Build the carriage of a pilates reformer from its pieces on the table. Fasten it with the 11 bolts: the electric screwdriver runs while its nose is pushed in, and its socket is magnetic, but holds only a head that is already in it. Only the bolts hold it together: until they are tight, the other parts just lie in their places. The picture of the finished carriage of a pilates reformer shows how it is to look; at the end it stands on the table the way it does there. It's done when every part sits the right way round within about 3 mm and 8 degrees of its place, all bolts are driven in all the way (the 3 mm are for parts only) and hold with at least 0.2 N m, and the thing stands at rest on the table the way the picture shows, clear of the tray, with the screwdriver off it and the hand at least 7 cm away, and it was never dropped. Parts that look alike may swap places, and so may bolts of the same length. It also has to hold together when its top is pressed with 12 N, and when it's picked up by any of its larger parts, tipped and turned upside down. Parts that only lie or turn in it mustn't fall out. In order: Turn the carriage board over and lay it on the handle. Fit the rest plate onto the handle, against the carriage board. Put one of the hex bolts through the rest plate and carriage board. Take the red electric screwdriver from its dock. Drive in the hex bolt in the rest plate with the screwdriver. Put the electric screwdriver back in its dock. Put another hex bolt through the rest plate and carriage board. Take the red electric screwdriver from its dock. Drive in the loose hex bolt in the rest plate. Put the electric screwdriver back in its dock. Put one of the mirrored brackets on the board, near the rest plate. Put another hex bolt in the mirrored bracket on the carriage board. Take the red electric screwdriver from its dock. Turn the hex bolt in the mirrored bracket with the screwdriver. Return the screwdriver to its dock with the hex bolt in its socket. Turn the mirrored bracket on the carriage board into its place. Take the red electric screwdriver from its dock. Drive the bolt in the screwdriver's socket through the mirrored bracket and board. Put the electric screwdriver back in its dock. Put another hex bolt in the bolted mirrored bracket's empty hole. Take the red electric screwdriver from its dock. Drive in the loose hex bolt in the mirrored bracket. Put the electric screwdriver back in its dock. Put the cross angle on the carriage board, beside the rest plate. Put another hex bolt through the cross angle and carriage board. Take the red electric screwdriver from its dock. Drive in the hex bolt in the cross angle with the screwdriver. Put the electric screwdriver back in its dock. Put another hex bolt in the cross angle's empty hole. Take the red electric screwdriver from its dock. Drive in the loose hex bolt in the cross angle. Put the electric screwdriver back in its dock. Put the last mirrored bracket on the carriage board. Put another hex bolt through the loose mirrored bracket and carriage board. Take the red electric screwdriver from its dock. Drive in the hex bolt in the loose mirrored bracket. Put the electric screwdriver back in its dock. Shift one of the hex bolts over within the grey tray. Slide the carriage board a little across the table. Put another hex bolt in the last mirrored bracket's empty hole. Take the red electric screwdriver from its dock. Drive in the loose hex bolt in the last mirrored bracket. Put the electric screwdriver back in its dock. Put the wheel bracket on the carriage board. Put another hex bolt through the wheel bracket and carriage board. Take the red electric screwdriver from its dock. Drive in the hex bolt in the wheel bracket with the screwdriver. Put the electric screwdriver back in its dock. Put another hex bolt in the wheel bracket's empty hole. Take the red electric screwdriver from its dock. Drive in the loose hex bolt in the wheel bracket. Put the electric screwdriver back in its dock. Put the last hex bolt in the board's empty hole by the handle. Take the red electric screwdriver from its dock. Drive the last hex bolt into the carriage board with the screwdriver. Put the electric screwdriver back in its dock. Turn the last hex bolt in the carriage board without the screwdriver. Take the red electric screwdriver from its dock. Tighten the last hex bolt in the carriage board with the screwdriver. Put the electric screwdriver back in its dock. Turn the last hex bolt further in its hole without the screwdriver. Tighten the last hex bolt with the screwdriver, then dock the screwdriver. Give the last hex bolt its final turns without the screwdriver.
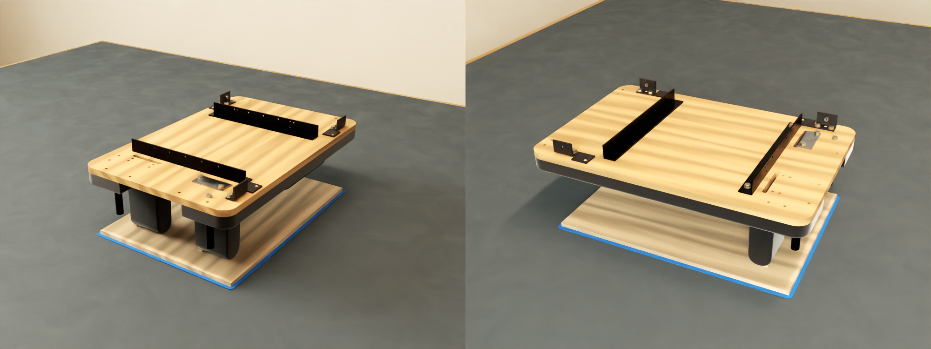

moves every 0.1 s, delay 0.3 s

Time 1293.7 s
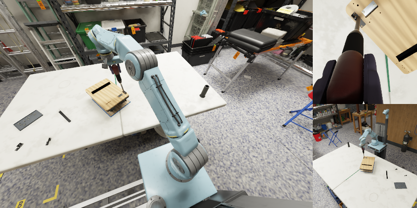C552 R435599392505600492406502467034e488551337

hold
hold
hold
R498500499498505503500
R497500502499521502500
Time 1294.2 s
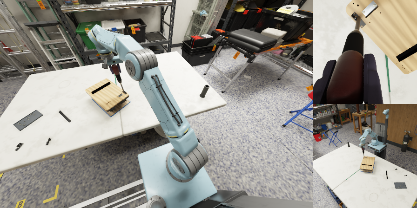C552 R435599392505600492406503467034e488551337

R496501505499538500500
R497501506499545500500e499507505
R499501506500546500500
R501501506500547500500
R501501506500547500500
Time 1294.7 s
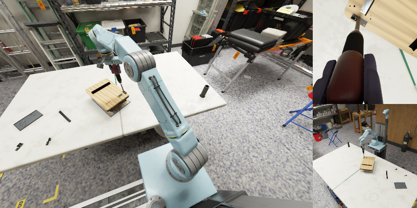C552 R434599394505600492400505505034e487552337

R503500505500547500500
R503501505500547499500
R503501503500546500500
R504501502501546500500
R505500501501546500500
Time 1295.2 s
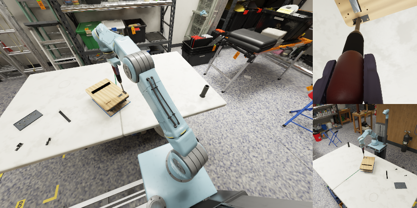C552 R436599397502600492441508580034e485553337

R505500500500546500500
R505501498500546500500
R504500497500541499500
R502500497500526501500
hold
